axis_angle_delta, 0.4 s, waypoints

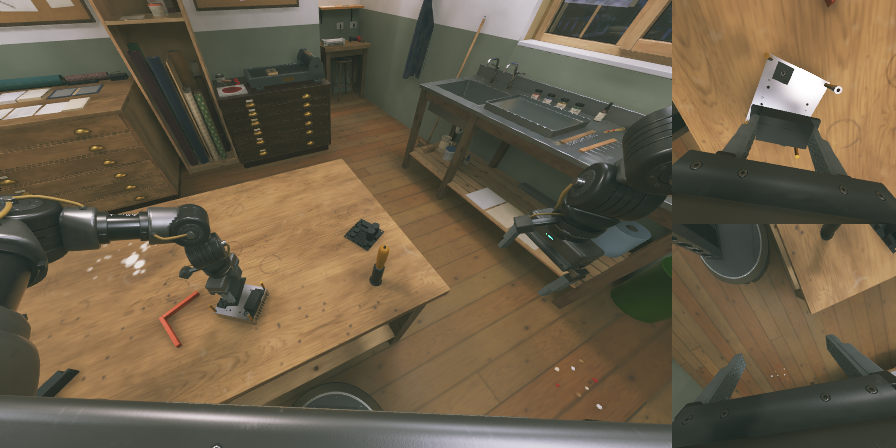R 399 -399 372, 0 0 -100, 97 23 0, 110. L 435 334 131, 0 0 -100, 100 3 0, 63. Base. Camera 127 4 797, 66 2 -75, 3 -100 0

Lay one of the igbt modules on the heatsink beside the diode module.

right position: 0.1 -0.1 -0.1
left position: -0.2 0.6 -4.6; rotation: 0.00 -0.05 -1.00 10.2; gripper: 5.4
base: 0.0 0.0 0.0
